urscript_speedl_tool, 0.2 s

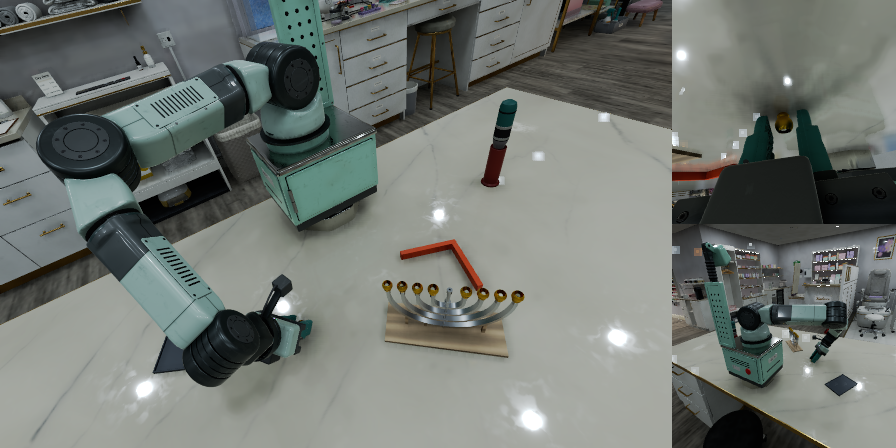R -158 548 300, 22 81 54, -93 0 37, 26. Camera 1330, -10 68 72, 99 15 0

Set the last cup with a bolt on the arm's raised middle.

speedl(in_tool([-0.007, -0.001, 0.018, 0.00, 0.00, 0.00]), a=5)
rq_move(216)
